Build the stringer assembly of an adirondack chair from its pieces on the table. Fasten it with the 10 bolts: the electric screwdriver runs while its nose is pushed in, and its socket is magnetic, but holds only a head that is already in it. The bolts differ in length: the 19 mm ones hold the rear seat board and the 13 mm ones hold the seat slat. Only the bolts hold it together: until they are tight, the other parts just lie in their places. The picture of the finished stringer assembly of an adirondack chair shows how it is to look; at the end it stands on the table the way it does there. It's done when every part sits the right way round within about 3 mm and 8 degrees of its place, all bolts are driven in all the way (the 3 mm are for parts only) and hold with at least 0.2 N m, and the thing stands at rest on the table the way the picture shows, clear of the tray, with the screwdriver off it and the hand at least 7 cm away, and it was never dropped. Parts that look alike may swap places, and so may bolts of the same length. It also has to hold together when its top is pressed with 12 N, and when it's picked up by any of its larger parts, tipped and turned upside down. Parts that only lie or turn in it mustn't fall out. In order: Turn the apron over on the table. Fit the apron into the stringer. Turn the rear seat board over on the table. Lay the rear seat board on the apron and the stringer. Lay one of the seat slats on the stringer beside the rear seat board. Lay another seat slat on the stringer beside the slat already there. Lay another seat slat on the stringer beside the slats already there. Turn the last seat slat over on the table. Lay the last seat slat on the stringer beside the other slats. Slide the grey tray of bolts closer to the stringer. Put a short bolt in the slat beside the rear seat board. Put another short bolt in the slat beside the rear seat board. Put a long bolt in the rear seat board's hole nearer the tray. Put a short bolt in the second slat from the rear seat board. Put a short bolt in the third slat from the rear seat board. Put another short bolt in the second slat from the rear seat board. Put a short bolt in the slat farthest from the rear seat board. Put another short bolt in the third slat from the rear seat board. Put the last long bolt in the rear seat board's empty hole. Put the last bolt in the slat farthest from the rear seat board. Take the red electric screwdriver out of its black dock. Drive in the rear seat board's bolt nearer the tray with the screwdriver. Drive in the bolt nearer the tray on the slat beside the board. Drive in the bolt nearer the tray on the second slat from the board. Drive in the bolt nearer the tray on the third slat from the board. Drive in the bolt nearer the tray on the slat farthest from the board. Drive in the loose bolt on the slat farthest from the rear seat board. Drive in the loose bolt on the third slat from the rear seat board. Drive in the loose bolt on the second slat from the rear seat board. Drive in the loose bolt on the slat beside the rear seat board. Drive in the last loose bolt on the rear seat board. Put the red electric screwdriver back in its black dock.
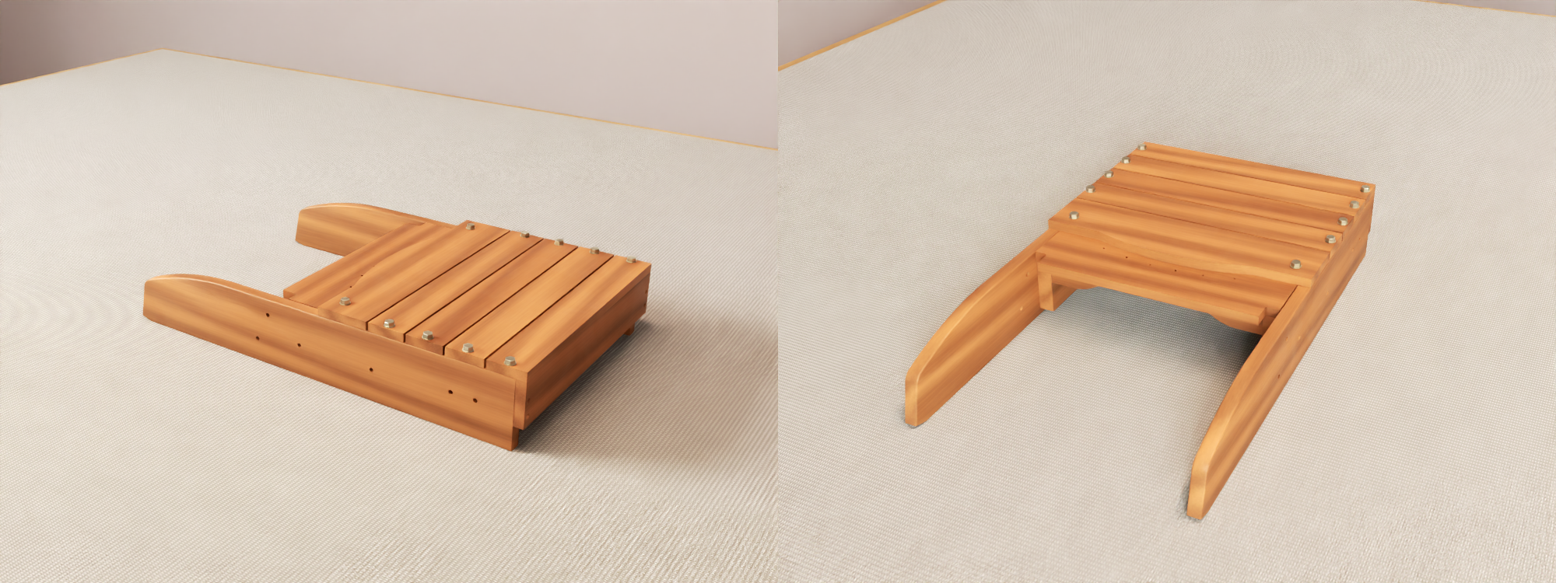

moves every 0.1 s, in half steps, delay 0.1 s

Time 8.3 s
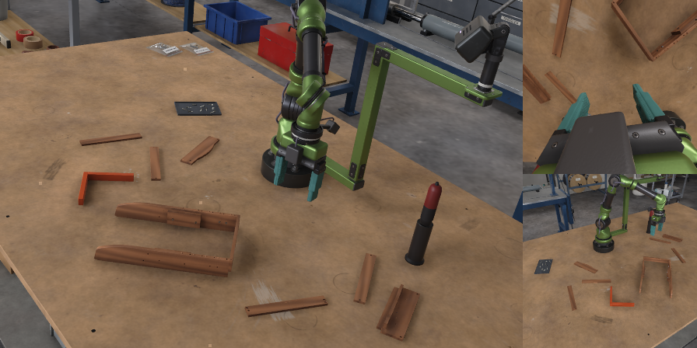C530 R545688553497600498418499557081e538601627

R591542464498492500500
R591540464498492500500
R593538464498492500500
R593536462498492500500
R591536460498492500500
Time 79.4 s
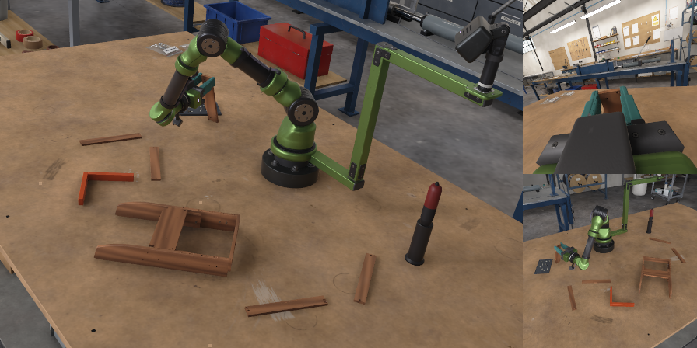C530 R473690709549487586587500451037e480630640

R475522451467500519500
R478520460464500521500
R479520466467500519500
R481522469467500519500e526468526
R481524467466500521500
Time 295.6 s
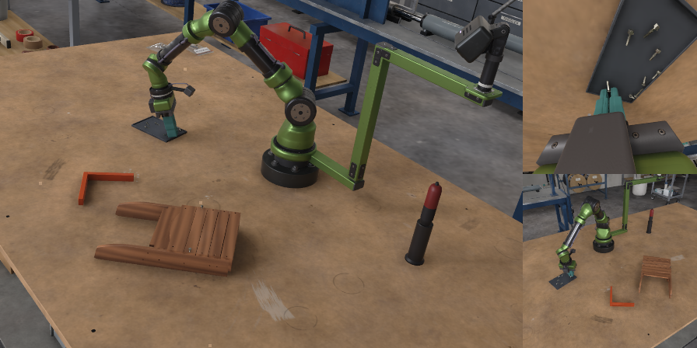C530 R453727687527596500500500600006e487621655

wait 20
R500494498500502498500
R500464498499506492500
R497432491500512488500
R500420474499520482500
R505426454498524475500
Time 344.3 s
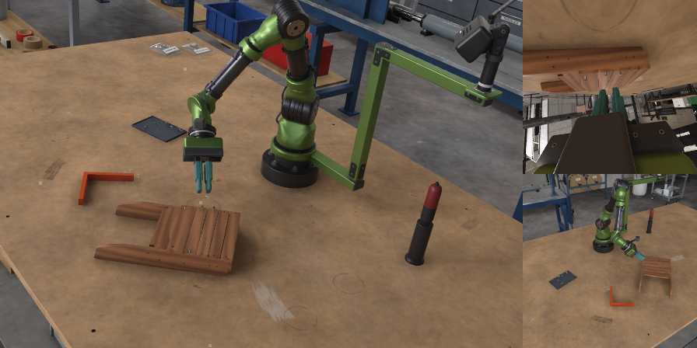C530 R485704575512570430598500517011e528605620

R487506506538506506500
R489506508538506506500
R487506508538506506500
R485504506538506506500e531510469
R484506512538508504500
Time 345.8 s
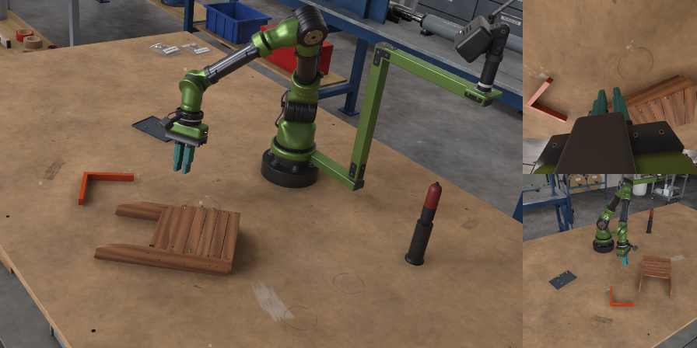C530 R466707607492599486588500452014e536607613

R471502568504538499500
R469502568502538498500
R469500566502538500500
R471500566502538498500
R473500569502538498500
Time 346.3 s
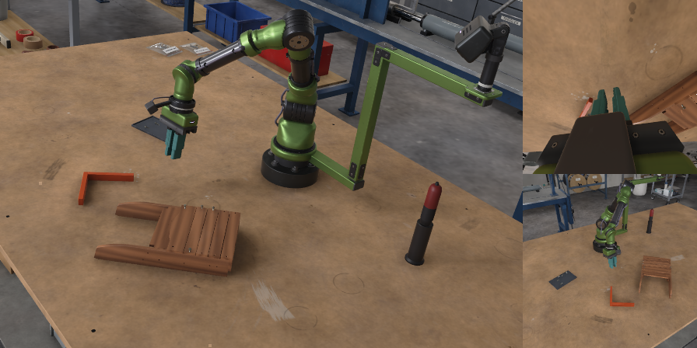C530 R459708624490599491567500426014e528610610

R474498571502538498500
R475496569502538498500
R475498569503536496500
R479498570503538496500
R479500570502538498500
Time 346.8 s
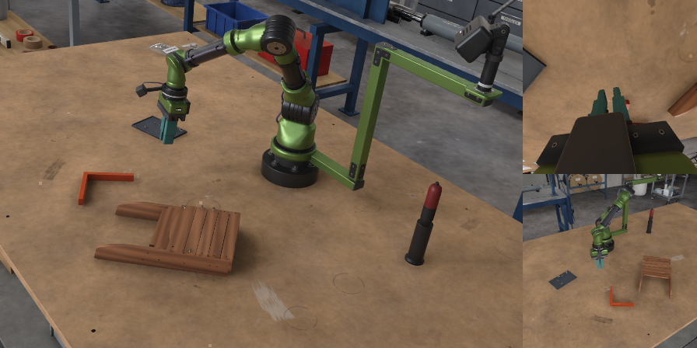C530 R452707645490599497534500406014e517614610

R477502569502538498500
R477502569500538498500
R477500569500538498500
R477500569501538496500
R477502569501538496500
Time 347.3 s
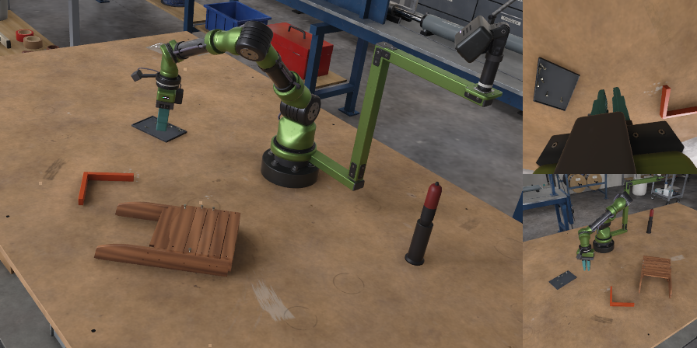C530 R447707662492600500502500400014e503621613

R479502570500538498500
R482504572500538498500
R487512579500538498500
R493524582500536498500
R505542582500534500500
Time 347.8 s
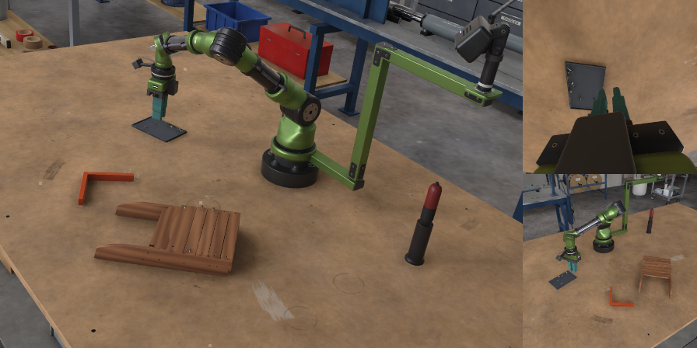C530 R443711685496600502463500407014e488629621

R516554579500530500500
R518552568502524500500
R514544551502516500500
R509526530
R502508511500502500500
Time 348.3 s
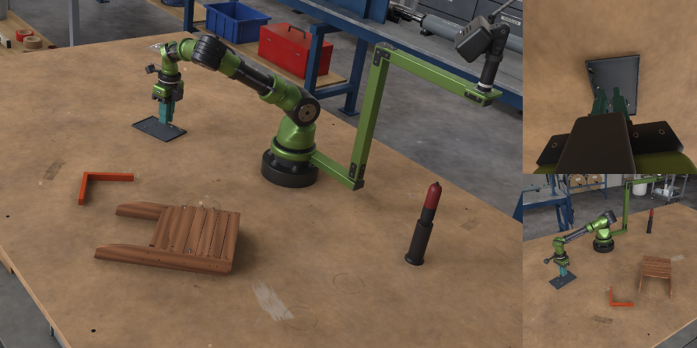C530 R446722699496600503449500414014e478637631

hold
hold
hold
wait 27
R495500503
R481502515
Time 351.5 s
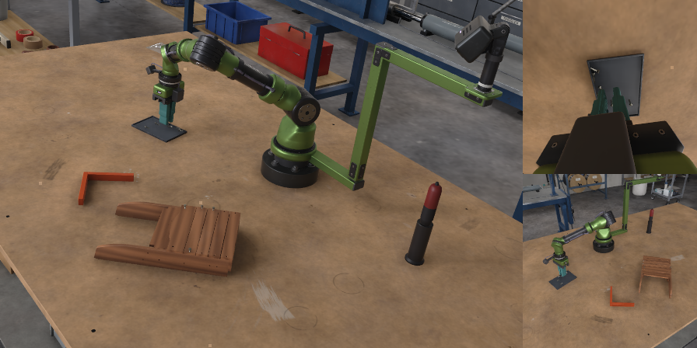C530 R445722699496600503449500414014e478637631

R465506527500502500500
R459508530
R460512524
R469518517
R480524513
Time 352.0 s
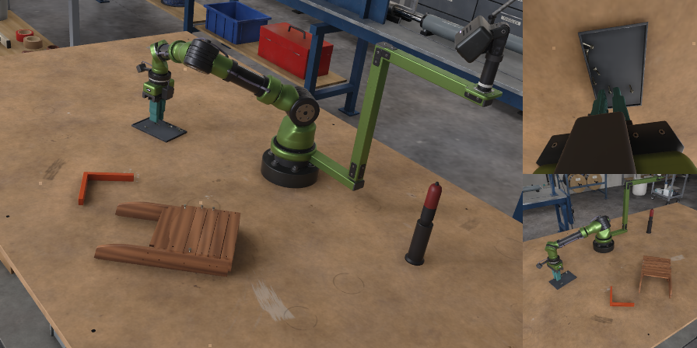C530 R436725705497600503448501414014e473643639

R489518508
R495508503
hold
R500504500
R500504500
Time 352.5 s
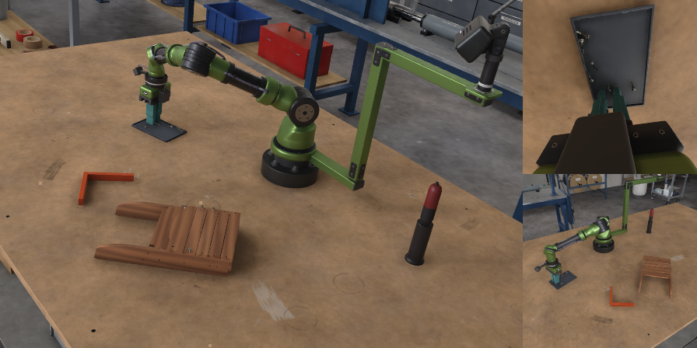C530 R435728706496600503448500414014e472646640

R500504500
R500504500500502500486
hold
hold
hold
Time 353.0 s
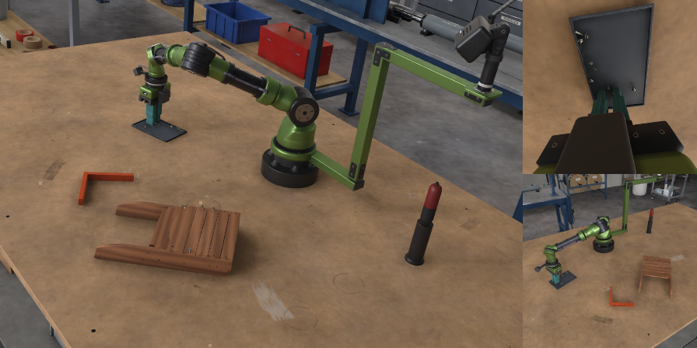C530 R435728706496600503447500415006e472646640

hold
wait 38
R500500498502498500500
R500480478502494500500
R498454451500490500500
R496432435500486500500
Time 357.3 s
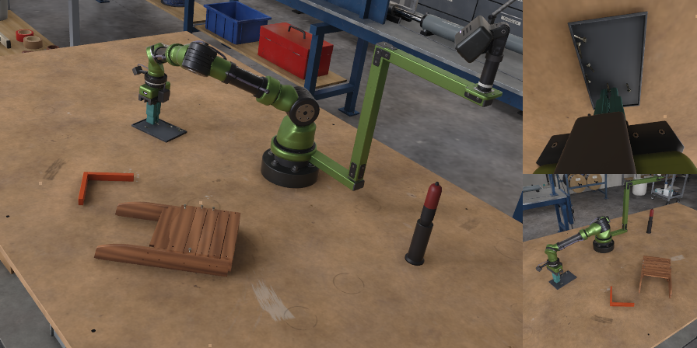C530 R434723701496600503451501413006e474642636

R500424425500482500500
R503424415500476500500
R506430410498472500500
R512450411500468500500
R520472416500464500500
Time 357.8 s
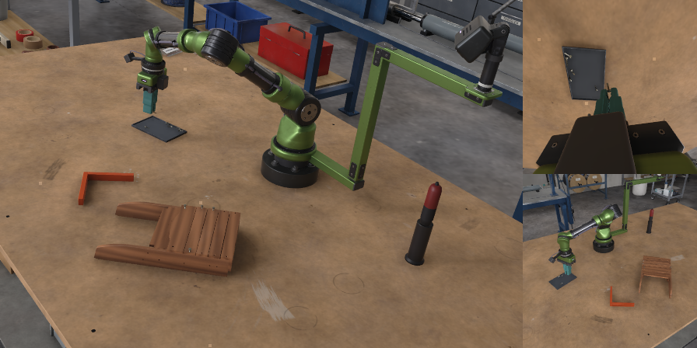C530 R436705679494600502472501404006e489628621

R525488421500462502500
R528494424500462502500
R528498426500462502500
R527498429500460502500
R526498427500462502500
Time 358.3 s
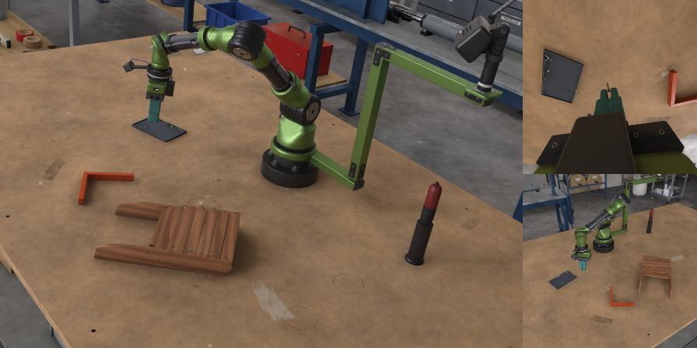C530 R443703658491600500509501400006e505619613

R526498423498462502500
R526500423498462502500e553482484
R526500423500462502500
R528502424500462502500
R532502426498462502500
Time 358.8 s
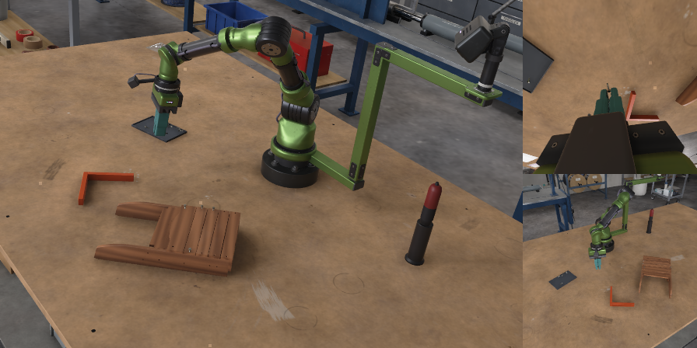C530 R451703635490599496547501412006e520614609

R534502426496462501500
R534502426497462504500
R534502428497462504500
R533500430498462502500
R535498431498462500500
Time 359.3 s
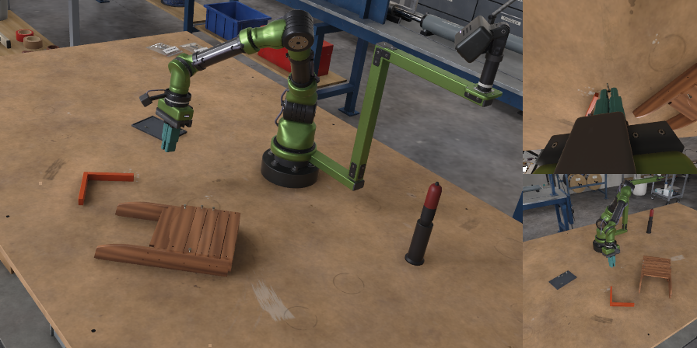C530 R459703617490599490573501431006e532609611

R536498429498462502500
R538500429496462501500
R542500430496462501500
R543498432498462500500e516484527
R545498432498462500500e506480539
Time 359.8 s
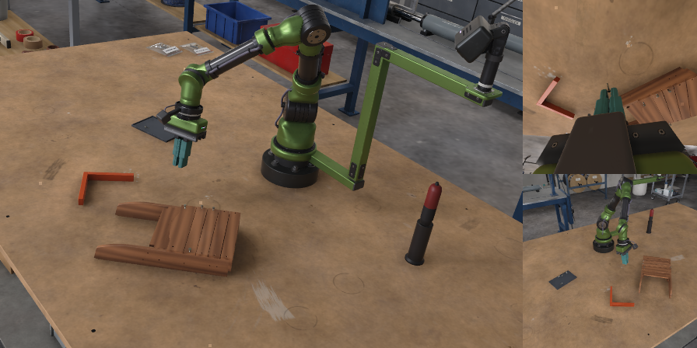C530 R471703596494599485594501465006e539606616

R541496432496462501500e498482538
R539496431496462501500e494488527
R537498433494462499500
R538500437492464501500
R539498445484468499500
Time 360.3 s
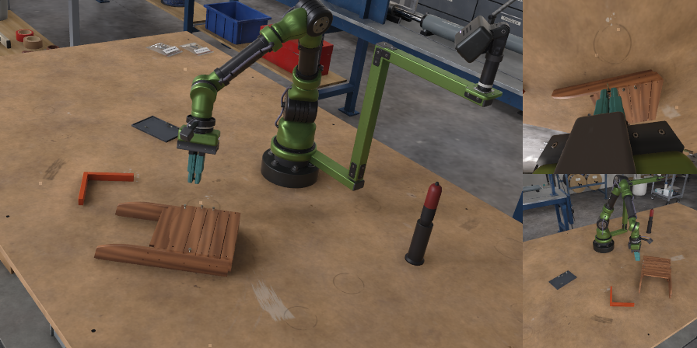C530 R481703580499598479600501496006e539603621

R536496455476472498500
R529494472468480497500
R523494485464488496500
R517494493462492496500
R517496497462492494500
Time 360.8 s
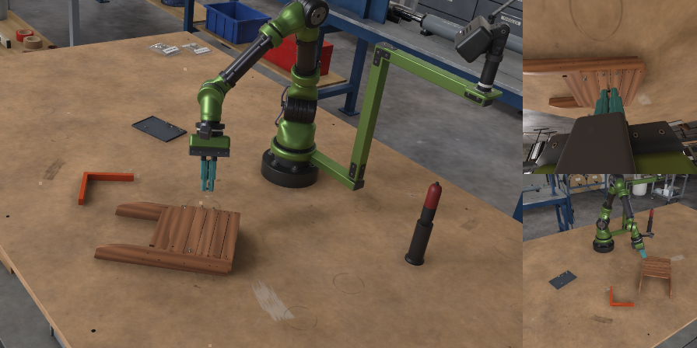C530 R488701573506588452599500513006e536601630

R519496497462492494500
R517494495462494494500
R517494495462494494500
R517496497463494492500
R516496499463494492500
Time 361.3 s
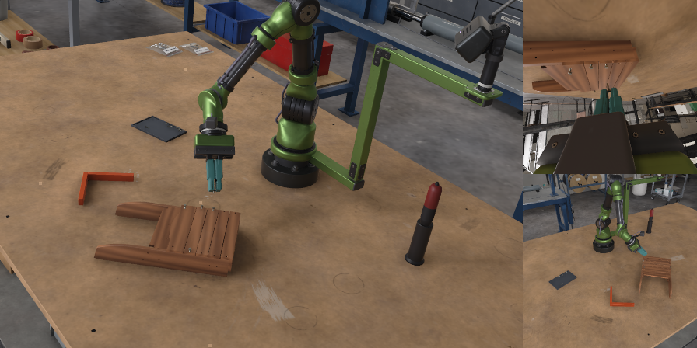C530 R493700572515565426598500519006e530601629

R516494501463492492500
R514496500463492492500
R512498498463494492500
R514500498461494492500
R514502498463494492500
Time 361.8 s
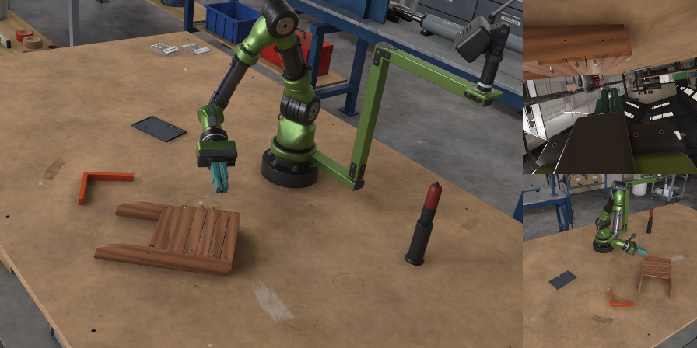C530 R497700571524534409597500525006e515609620

R512518500471494491500
R510538500479496495500
R506540499488498498500
R502532500
R500518502
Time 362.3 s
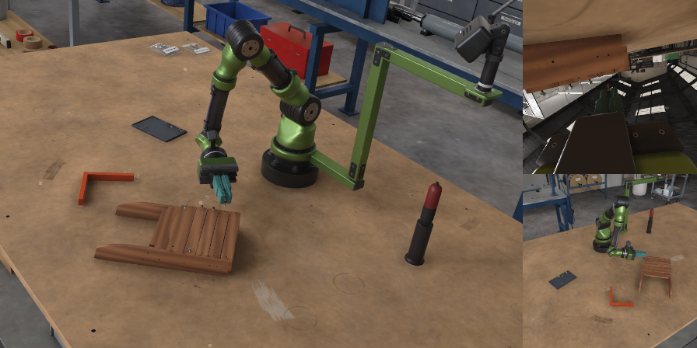C530 R499707571527517405596500528006e499622615

hold
hold
hold
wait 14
R502502500
R502504500
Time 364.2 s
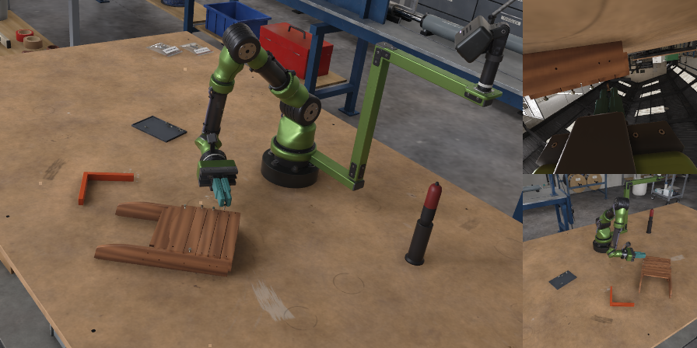C530 R499708572527518405596500528006e498622615

R500506500
R498506500
R500504500
R500504500
R500504500
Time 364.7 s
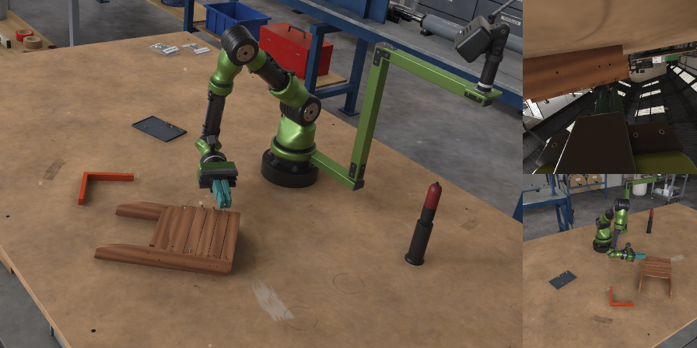C530 R499710572527518405596501528006e497624615

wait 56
R500500500500500500514
R500502500500500500505
R502502500
R500504500
hold
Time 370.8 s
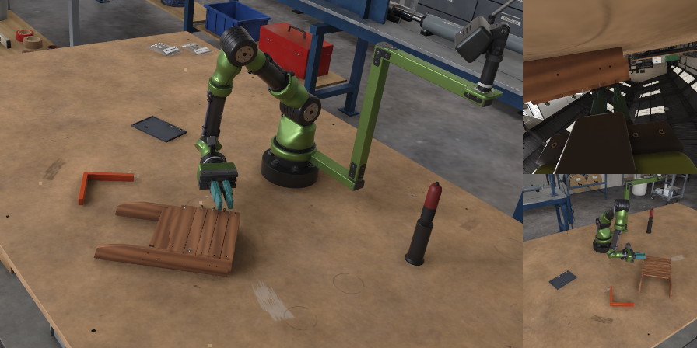C530 R499710572527518405596500528012e497624614

R500504500
hold
R500502500
hold
R498496500
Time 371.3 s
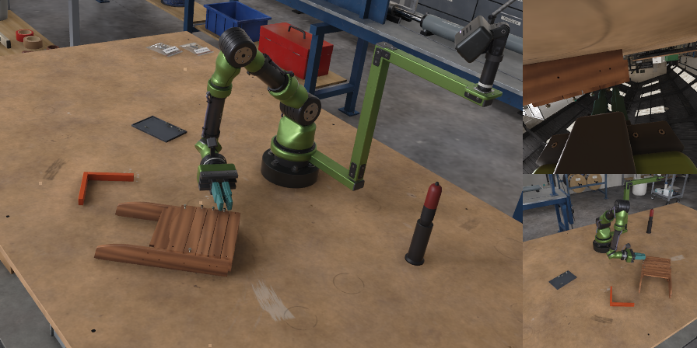C530 R499711572527518405596500528011e496625614

R500492502
R500488502
R500484500
R498474500504500501500
R496460501512502502500
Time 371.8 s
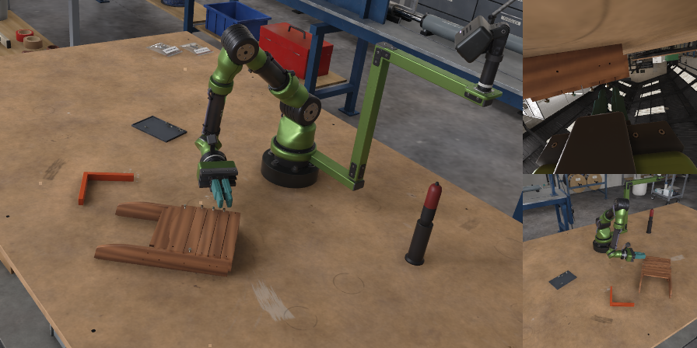C530 R499707572527519406596500528011e500621616

R492468501521504505500
R489488502529504509500
R487500504533504509500e571460509
R487504504535506508500
R487504504535506508500
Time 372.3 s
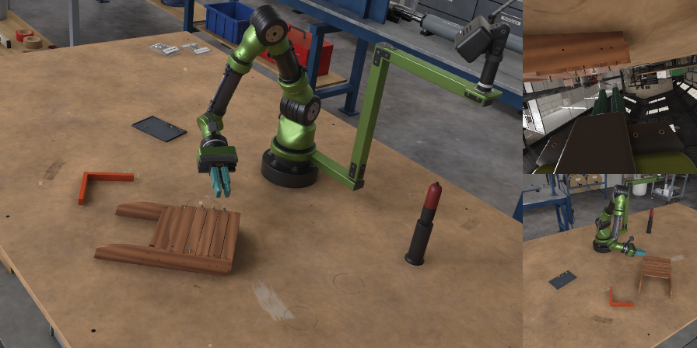C530 R496703573522545413597500524011e519608619

R485504506537506510500
R485506506537506508500
R485506506535506508500
R483504505535506508500
R483504503538506506500
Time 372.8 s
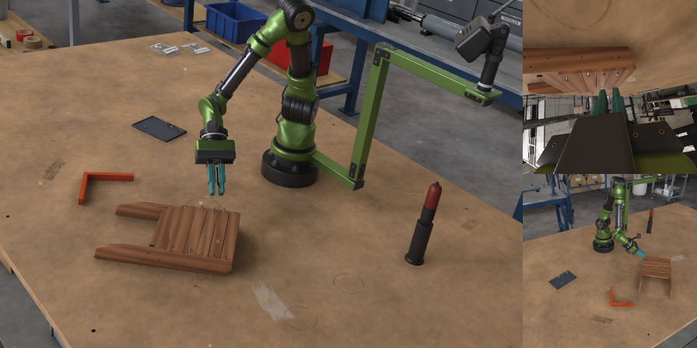C530 R492704574513573432598500519011e531602627

R485504504538506506500
R485504504536506506500
R483504503536506506500
R483506505538508506500
R479508515536512506500
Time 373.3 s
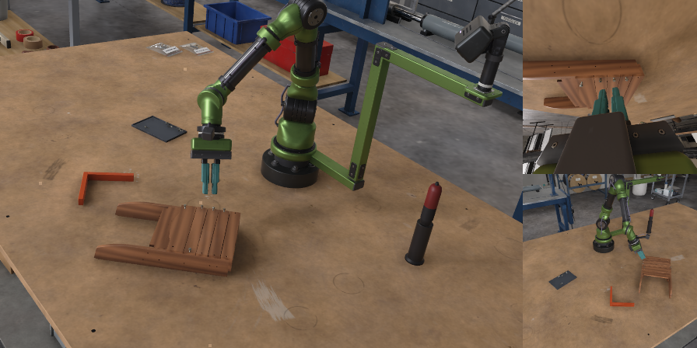C530 R488705575506590457599500514011e537602625

R472508526532516503500
R465506539524524500500
R463502553516532501500e496502497
R462500561508536499500
R460500562502536500500
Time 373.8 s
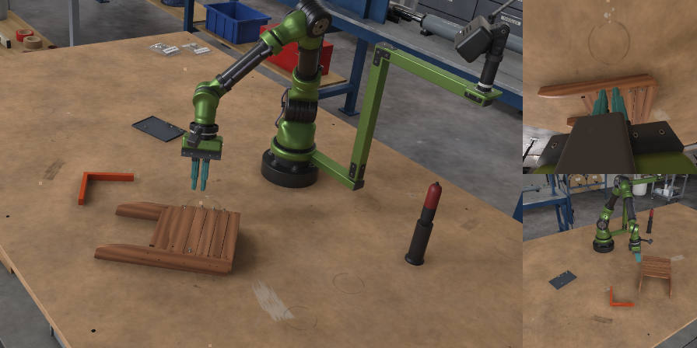C530 R478706587497598479599500489011e537603621

R461500565500536500500
R465498565500538500500
R467500566502538500500
R469502566502536500500
R467504566500536500500
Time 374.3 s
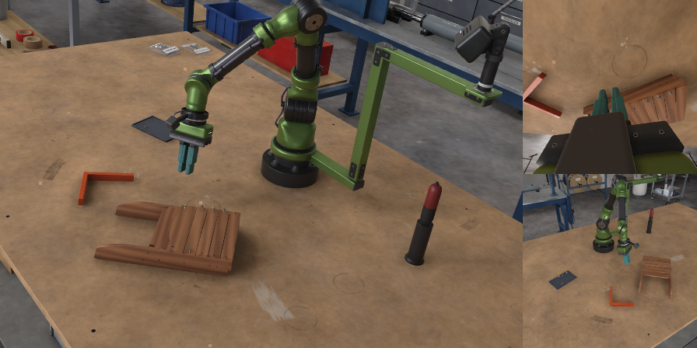C530 R469706605491598482590500456011e535603624

R463504565500536500500
R463502567500538500500
R467500568500538500500
R469498570502536500500
R466496572502536500500
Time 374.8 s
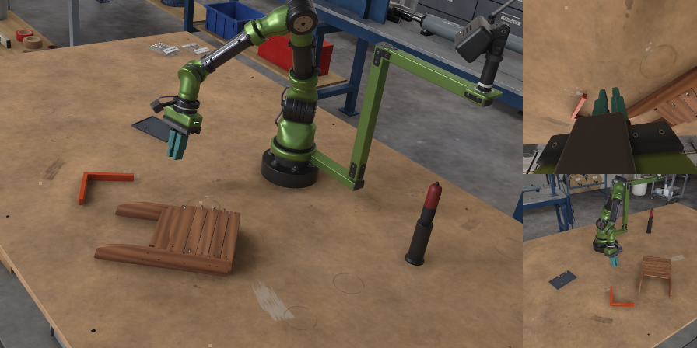C530 R460707623485598486569500428011e530604622

R464496571500538500500
R464498571500538500500
R467500570500536500500
R471502570502536500500
R471502570502536500500
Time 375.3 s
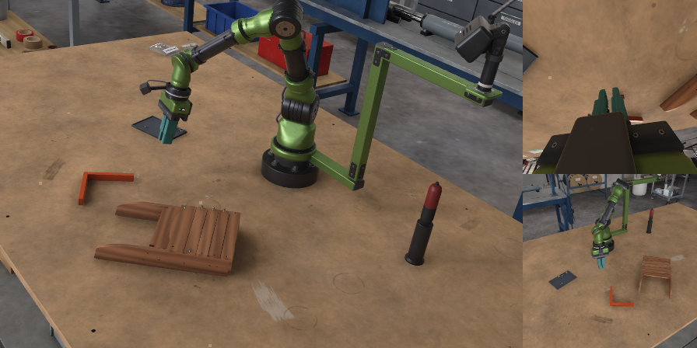C530 R451706643481598492540500408011e520608620

R468498572500536502500
R470500572500538502500
R471502570500538500500
R470504572502536500500
R470506574502536500500
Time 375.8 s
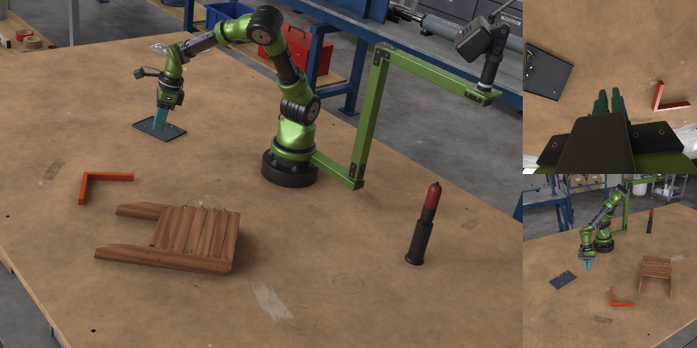C530 R443707662479598499506500400011e507614619

R476514577502536502500
R483526582501536504500
R495538584501534506500
R505548584501528508500
R511548573503522509500
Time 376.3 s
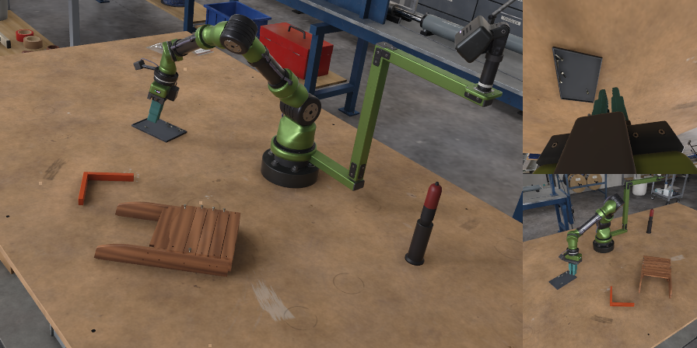C530 R439715685477597506474500403011e492622625

R515542559503518507500
R510526536
R504510515
R502502502502502500500
hold
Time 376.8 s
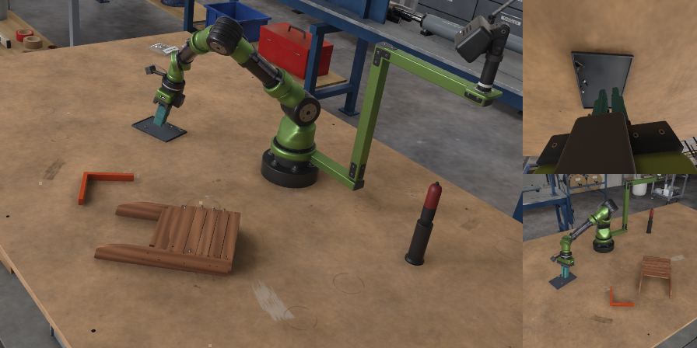C530 R442721693474596510466501406011e488625630

R500500498500500500500
hold
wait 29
R487502504
R468506511500498500500
R453510517500496500500
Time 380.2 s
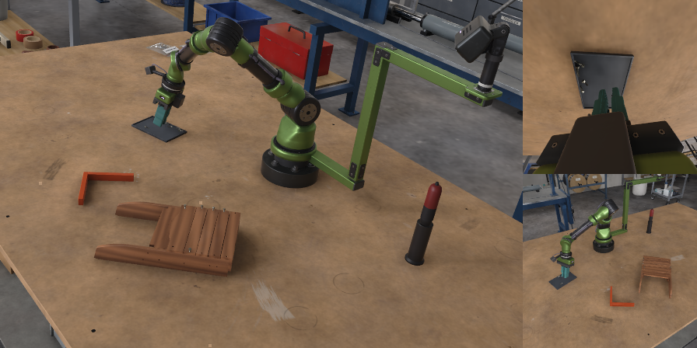C530 R440721694474596510466501406011e486626630

R448510518500496500500
R457514515
R468518509500498500500
R481518503
R492512501
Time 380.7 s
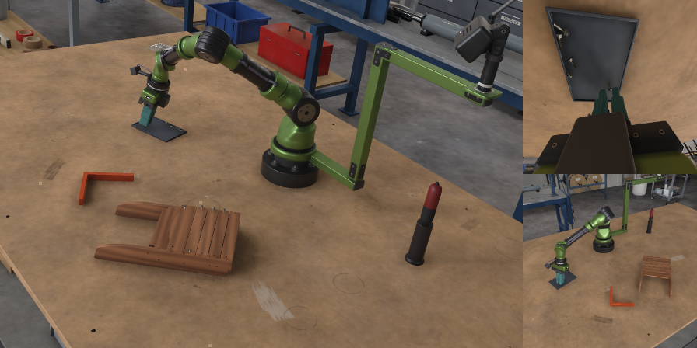C530 R429725697475596509469501405011e479634634

R498506502
R500504500
R500506500
R498506500
hold
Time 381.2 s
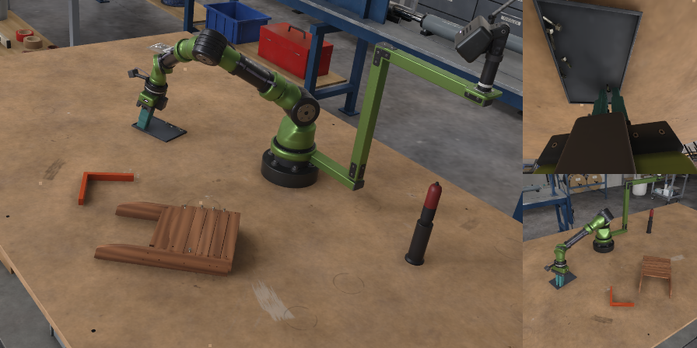C530 R428727697474596509469501405011e479634635

hold
R498502500500500502489
hold
R498502500500500500500
hold
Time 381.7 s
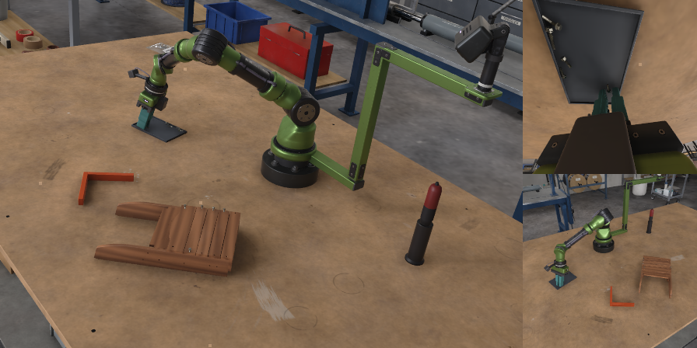C530 R428727698474596509469500405011e479634635

hold
hold
hold
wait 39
R502494490500494500500
R505474470500484498500
